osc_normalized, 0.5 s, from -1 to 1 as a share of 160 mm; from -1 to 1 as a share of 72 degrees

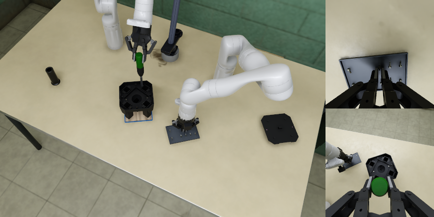R 328 -1 1084, 50 10 -86, 21 -98 0, 31. L 410 265 788, 0 0 -100, -53 85 0, 6. Camera 1017 433 1987, -47 -22 -85, -43 90 1

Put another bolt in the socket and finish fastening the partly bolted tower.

[-0.006, -0.003, 0.058, 0.000, 0.000, 0.000, 1.00, 0.001, -0.003, 0.002, 0.000, 0.000, 0.000, 1.00]
